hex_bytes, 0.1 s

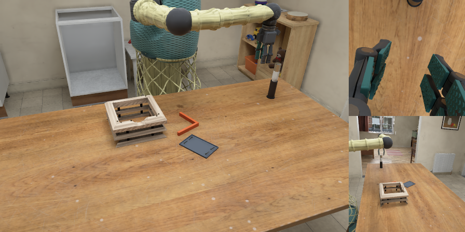R 469 564 1454, -1 100 0, 24 1 -97, 52. Base. Camera 816, 1 54 84, 100 -1 0

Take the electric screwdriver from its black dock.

8E57F97DB7FD7FC75E839800800800
